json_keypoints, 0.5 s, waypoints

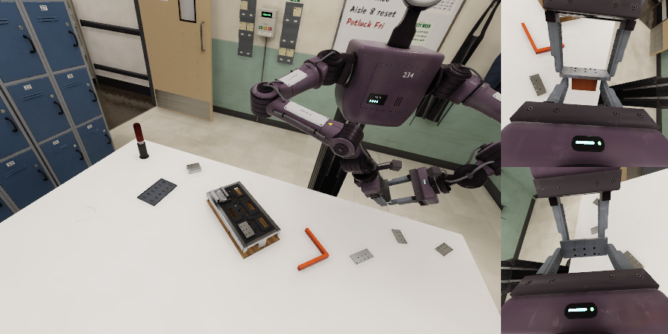R 386 -12 254, -21 72 -66, 93 -5 -36, 86. L 385 24 247, -30 -64 -70, -93 5 36, 61. Base. Camera 993 -454 753, -79 -1 -61, -8 99 9
{"right": {"points": [411.6, -98.5, 332.5, 336.6, -9.2, 272.6, 435.2, -14.1, 235.0]}, "left": {"points": [421.2, 100.5, 331.9, 347.3, 25.5, 261.7, 422.5, 21.6, 232.9]}, "base": [0.0, 0.0, 0.000]}

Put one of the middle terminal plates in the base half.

{"right": {"points": [415.3, -123.1, 343.8, 346.4, -33.0, 282.1, 433.8, -42.5, 244.5]}, "left": {"points": [433.7, 155.8, 348.6, 367.5, 84.7, 270.0, 432.5, 85.7, 245.2]}, "base": [0.0, -0.2, 0.000]}
